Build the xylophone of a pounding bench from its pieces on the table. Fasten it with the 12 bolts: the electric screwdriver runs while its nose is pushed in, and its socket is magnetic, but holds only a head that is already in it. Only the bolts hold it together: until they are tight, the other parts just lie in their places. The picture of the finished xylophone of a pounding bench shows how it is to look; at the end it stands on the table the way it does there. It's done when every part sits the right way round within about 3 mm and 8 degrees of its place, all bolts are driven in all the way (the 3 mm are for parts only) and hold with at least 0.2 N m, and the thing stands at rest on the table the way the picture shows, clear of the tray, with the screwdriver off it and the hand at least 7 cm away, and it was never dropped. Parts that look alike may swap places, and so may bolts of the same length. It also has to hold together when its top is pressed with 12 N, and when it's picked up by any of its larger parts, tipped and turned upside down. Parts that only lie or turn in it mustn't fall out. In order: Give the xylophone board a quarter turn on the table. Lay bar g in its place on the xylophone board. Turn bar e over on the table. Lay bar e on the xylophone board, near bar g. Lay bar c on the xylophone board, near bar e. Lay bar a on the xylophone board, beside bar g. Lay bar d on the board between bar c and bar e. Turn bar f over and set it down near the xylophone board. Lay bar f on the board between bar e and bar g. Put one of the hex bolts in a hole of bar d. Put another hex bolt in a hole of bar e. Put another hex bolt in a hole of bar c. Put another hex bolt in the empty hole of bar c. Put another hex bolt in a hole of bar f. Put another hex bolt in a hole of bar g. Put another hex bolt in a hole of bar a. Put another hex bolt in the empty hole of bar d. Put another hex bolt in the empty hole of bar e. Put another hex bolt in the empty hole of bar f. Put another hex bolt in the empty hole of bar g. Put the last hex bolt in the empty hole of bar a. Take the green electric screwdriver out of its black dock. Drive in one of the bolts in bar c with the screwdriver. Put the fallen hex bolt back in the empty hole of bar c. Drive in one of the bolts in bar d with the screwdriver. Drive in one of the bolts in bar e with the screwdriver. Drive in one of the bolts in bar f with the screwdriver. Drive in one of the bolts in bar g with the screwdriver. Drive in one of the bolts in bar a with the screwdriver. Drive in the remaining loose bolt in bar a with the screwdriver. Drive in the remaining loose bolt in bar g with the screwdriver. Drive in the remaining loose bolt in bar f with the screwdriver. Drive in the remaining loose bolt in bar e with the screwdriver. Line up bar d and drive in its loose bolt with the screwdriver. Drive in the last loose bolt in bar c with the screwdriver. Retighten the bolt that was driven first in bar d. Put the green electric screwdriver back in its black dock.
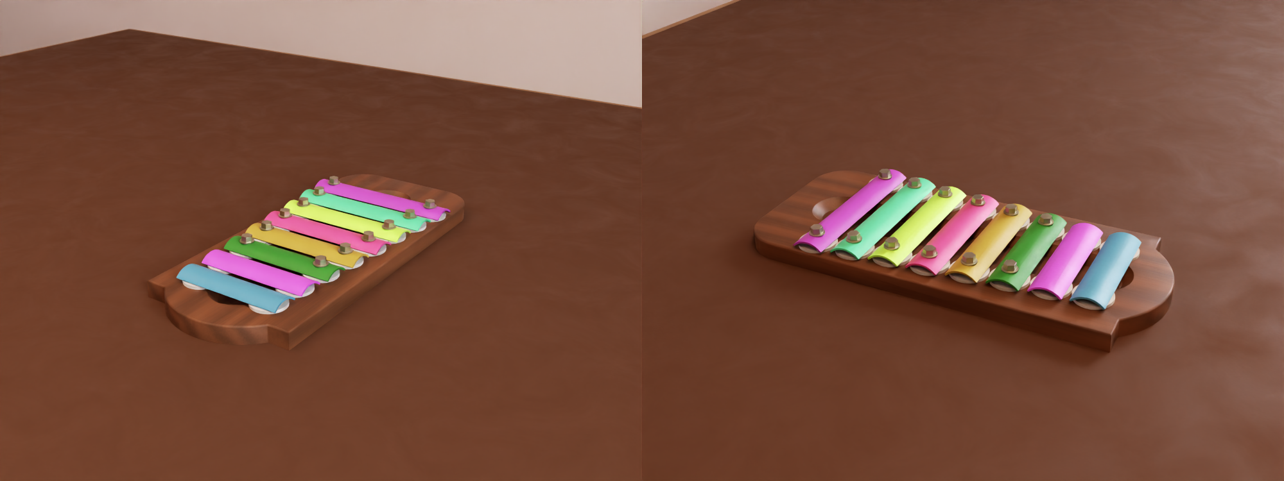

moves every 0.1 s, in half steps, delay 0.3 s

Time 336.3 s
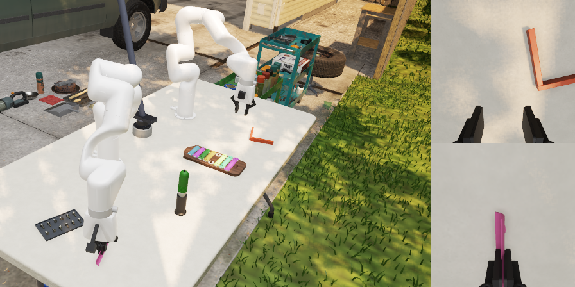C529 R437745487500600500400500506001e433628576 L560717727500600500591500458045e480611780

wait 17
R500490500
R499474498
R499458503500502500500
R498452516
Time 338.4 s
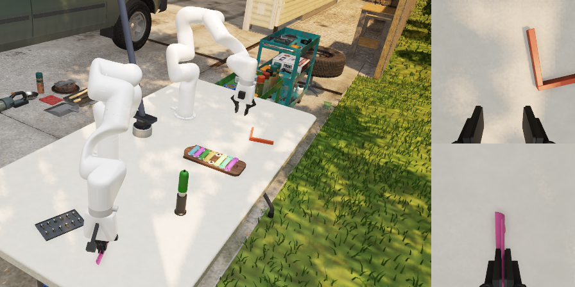C529 R437744487500600500400500506001e433627577 L560717727500600500591500458045e480611780

R499460539501504504500
R493472562501508509500
R494486581502510511500
R492490589502510513500
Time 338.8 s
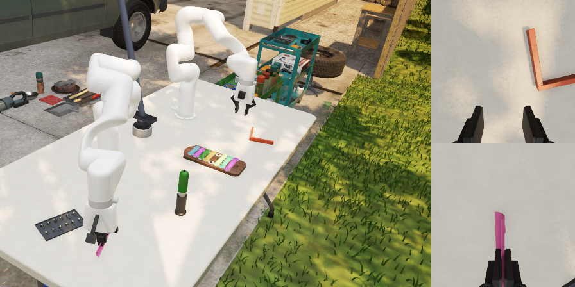C529 R436736490499600500400499507001e431624580 L560717727500600500591500458045e480611780

R496490589502510513500
R500494594503510512500
R505494595503512512500
R515494591504512514500
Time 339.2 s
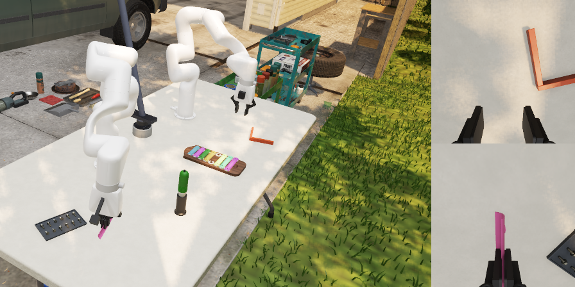C529 R435732506492600500401492514001e427616593 L560717727500600500591500458045e480611780

R520496592506512516500
R524496590504512514500
R531498590504512514500
R534498588506512516500
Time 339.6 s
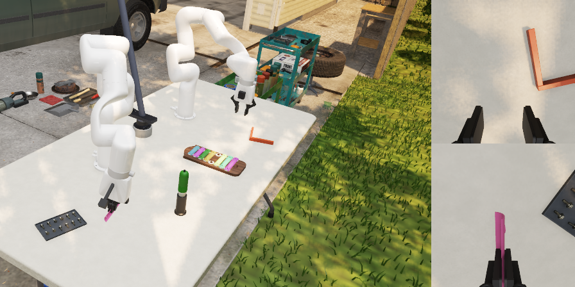C529 R437731526483599504404483522001e417611604 L560717727500600500591500458045e480611780

R538498586506512516500
R542498585504514514500
R543500579506514513500
R545502583507512514500
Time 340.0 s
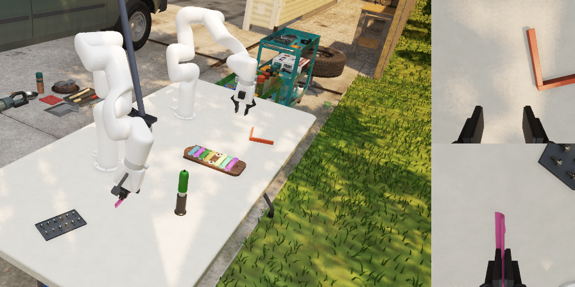C529 R443731544474596509409472530001e411610610 L560717727500600500591500458045e480611780

R544502581507512514500
R550502582509512513500
R551504577509514513500
R555504576508514512500
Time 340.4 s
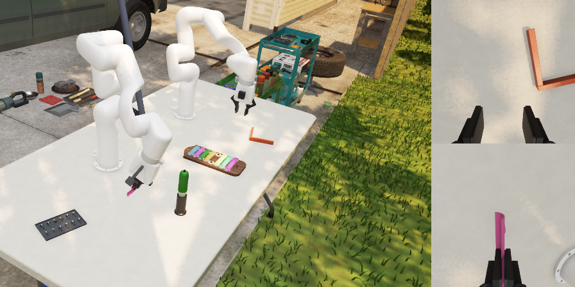C529 R452731562466593514415463538001e411610612 L560717727500600500591500458045e480611780

R560504576508514512500
R561504570508514512500
R563506566508512512500
R566508564509512511500
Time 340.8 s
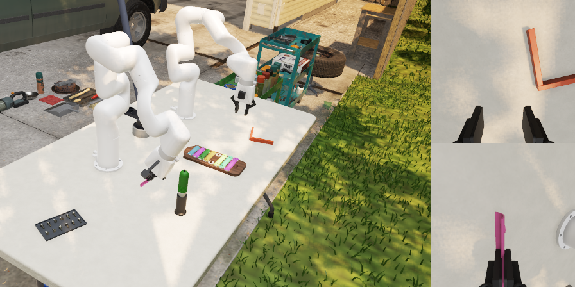C529 R463732578459588523423453543001e418611611 L560717727500600500591500458045e480611780

R572510558509512511500
R576510553509512511500
R583512548508512509500
R582512544508512509500
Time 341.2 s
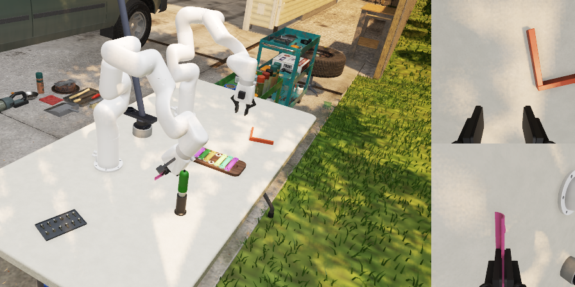C529 R477733592454583531431444547001e430613610 L560717727500600500591500458045e480611780

R576514538508512509500
R572516536508510509500
R557522527508508509500
R534532516510504508500
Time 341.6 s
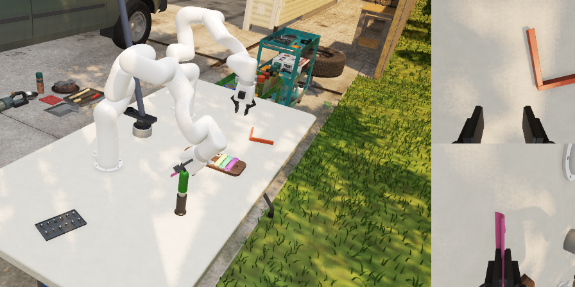C529 R494735602451578540440437549001e445619609 L560717727500600500591500458045e480611780

R512536504510502508500
R502530499506502506500
R502520499502502503500
R500514500
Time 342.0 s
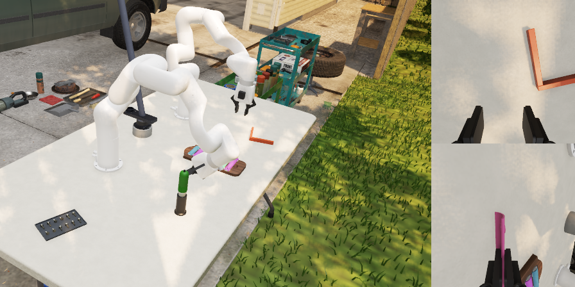C529 R504741608448572546446430547001e457628607 L560717727500600500591500458045e480611780

R502510499500500500503
R502504496
R504500495499500498506
R506500494498500497500
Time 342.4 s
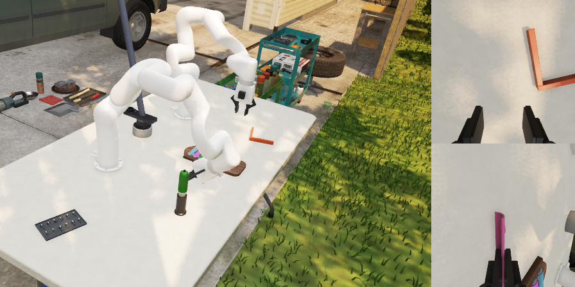C529 R504745607446569548449428547001e462632605 L560717727500600500591500458045e480611780

R509502492496500493500
R509502492492500491503
R509502492489500488504
R510500493488500486500
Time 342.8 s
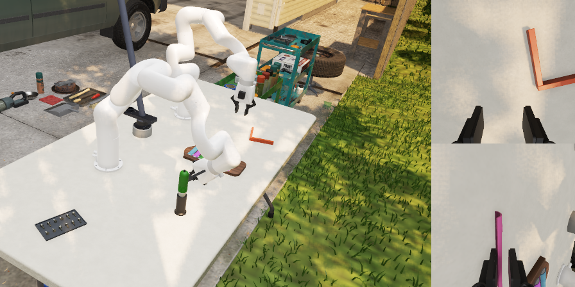C529 R505746606448571547447429547012e462632605 L560717727500600500591500458045e480611780

R508500490487500487500
R509496492486500486500
R507486496483500482504
R503470498480500477500
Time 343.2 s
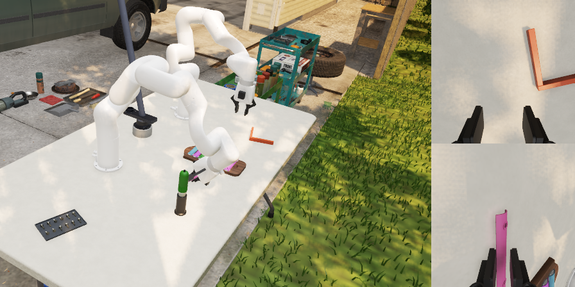C529 R507746605454578542442438552016e459629607 L560717727500600500591500458045e480611780

R503464498480500477500
R502468499482498481500
R497482499489500488500
R501490502496500493500
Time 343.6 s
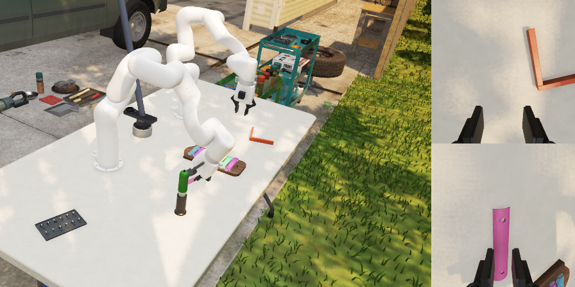C529 R508742604466588531434453559020e451623610 L560717727500600500591500458045e480611780

R499500498497500499505
R501500502
R500500500500500500500
hold
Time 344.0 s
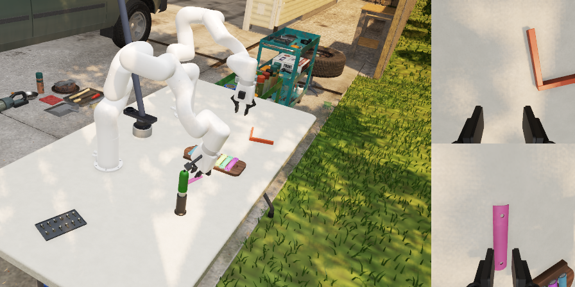C529 R508738603472593525431463562020e443618613 L560717727500600500591500458045e480611780

R500500500500500500496
hold
hold
hold
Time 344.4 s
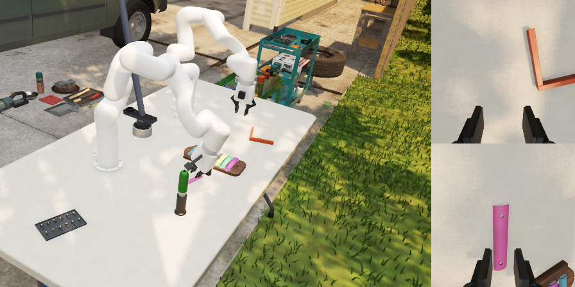C529 R508738603472593525431463562025e443618613 L560717727500600500591500458045e480611780

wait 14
R499500498500500500503 L499500498
R491498494497500495500 L496502486
R480498484492500491509 L489506469500502500500
R464496471485502484500 L478510445500506500500
R450496461478502478507 L472514429500506500503
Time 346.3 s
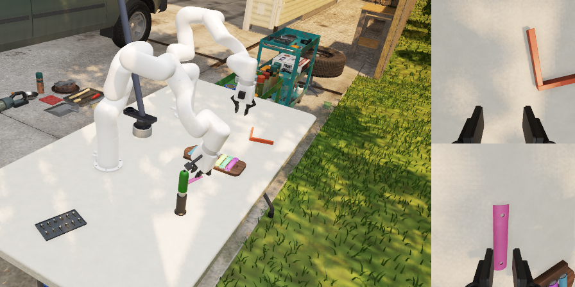C529 R508738603472593525431463562021e443618613 L560717727500600500591500458045e480611780

R441494455474502472500 L467516414500508500500
R438498457474502472504 L465518411500508500500
R454512470480502477500 L463516405499510498500
R475526488486500486500 L463518405499508498494
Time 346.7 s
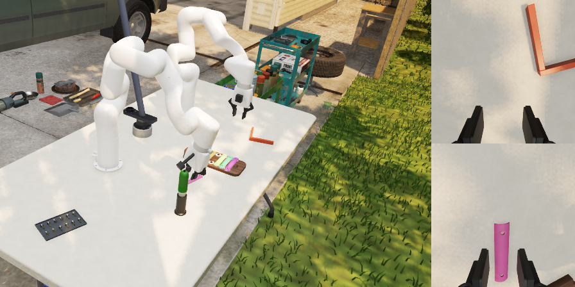C529 R501737598483597515428477566036e432613614 L556719717499600500590501456045e482611776

R493530500 L465516403497508499500
R501528502 L465516403498508501500
R504518502 L466516405500508500500
L461518406500508500500
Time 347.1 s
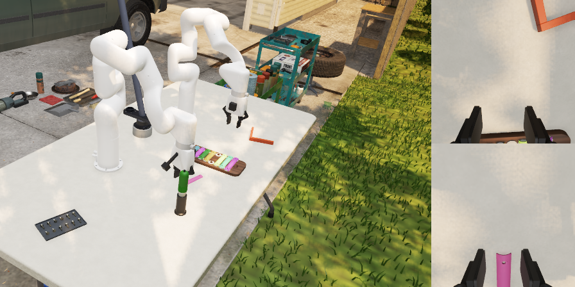C529 R492739592499600501427498568040e418610615 L549722697500600501587500450048e487610766

L461518406499510498500
L465518408497508499500
L464518406498508501500
L467516407500508500503
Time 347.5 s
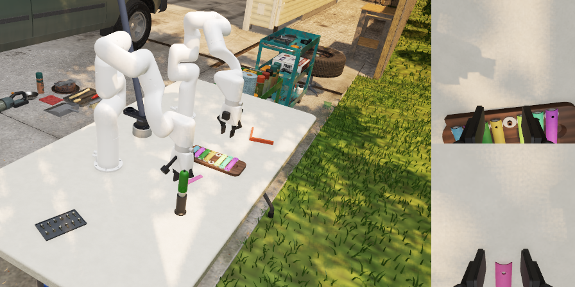C529 R492743592500600500427500568040e421611614 L541726677500600501584501445043e492611753

L465514403499510498500
L463518405499510498500e501530432
L464518406500508500500
L463516405498508501495
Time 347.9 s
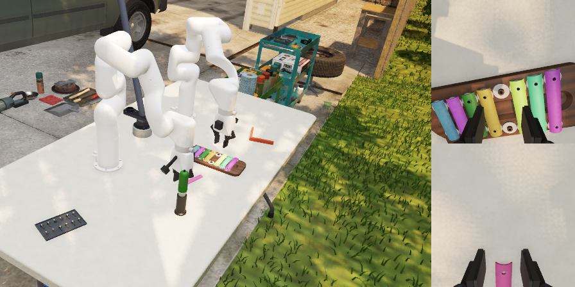C529 R492743592500600500427500568040e421611614 L533730657500600500580501440042e495615739

L466516410497508499500
L464520413499508498500
L471526431
L476532453500504500500
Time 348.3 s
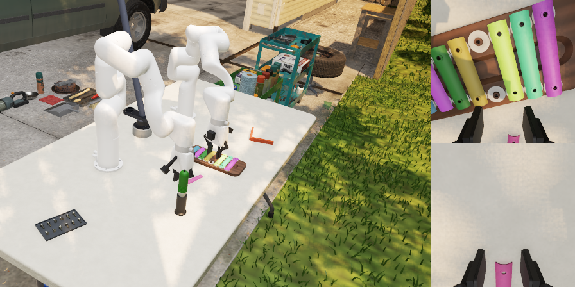C529 R492743592500600500427500568040e421611614 L526733637500600500576501435045e496623725

L487536473
L491530487
L497518495
L499508498497500499500
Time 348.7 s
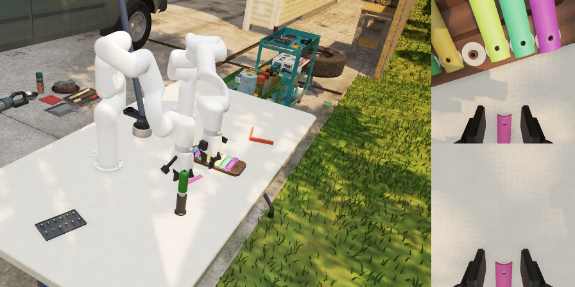C529 R492743592500600500427500568040e421611614 L519739622500600501573500432041e496631714

hold
hold
hold
hold
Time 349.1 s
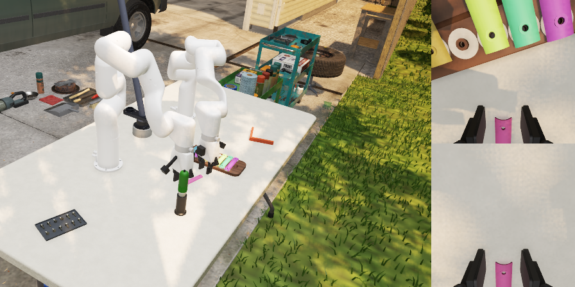C529 R492743592500600500427500568040e421611614 L518743620500600500573500432041e495634712

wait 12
R500500500499500498468 L500500500500500500467
R500502500 L500502500
R498504501 L500506500
R499510503 L500510500
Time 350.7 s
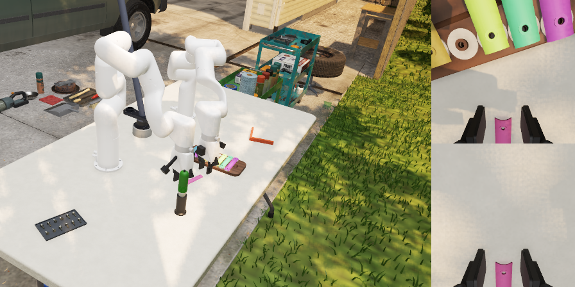C529 R492743592500600500427500568040e421611614 L518743620500600500573500432041e496634712

R501512502 L499512498
R502514503 L499512498
R504512502 L497512499
R501510502 L498510501
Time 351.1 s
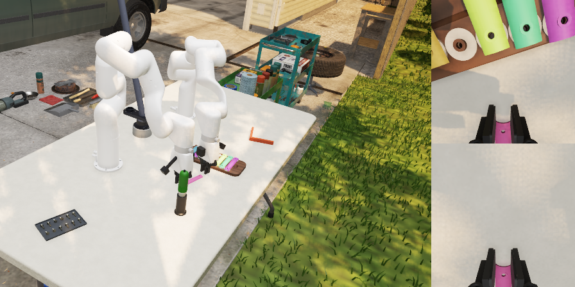C529 R492745592500600500427500568013e422611614 L518745620500600500573500432012e496634712

R503506501 L500510500
R502506503 L499508498
R501506504 L498506497
R503504505 L494502494
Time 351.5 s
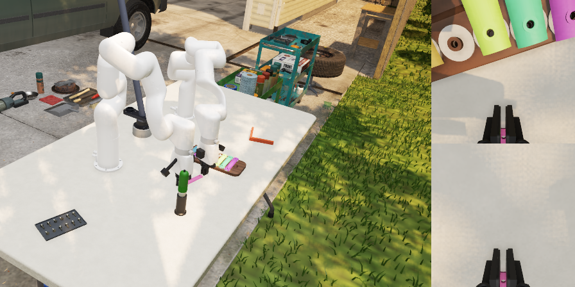C529 R493747593500600500427501568006e425611614 L518747620500600500573500432005e496635711

R506502506 L493502493
R508502509 L493502493
R508502509 L493502493
R508502509502500499500
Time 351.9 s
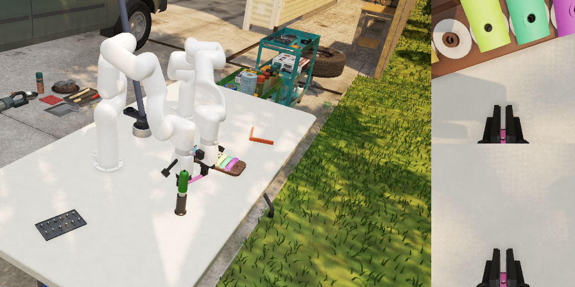C529 R493748593500600500427500568006e426612614 L517748619500600500573500432005e496636710

hold
hold
hold
hold
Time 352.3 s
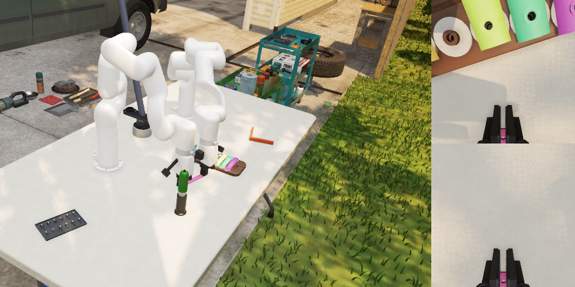C529 R493748593500600500427500569006e427612614 L517748619500600500573500432005e495636710

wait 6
R508498509 L493498493
R508488509 L493488493
R509474511 L491474494
R511460509 L492458496
R517460518501496497500 L495456503498498501500
R528472534502492499500 L504470524498494501500
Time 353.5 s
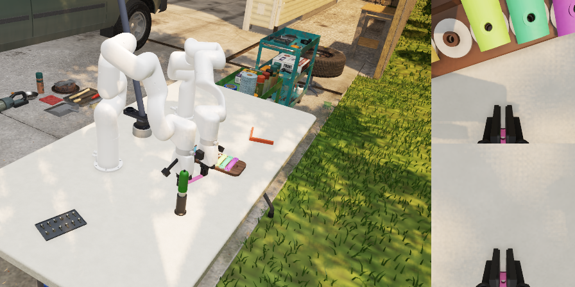C529 R493747594499600500427500569006e426612614 L517748619500600501573500432005e495636710

R536486551502488499500 L510484541497490502500
R546492563501484497500 L518490556497488502500
R550496572501484497500 L521490565497486502500
R553496576502484499500 L522494569497486502500
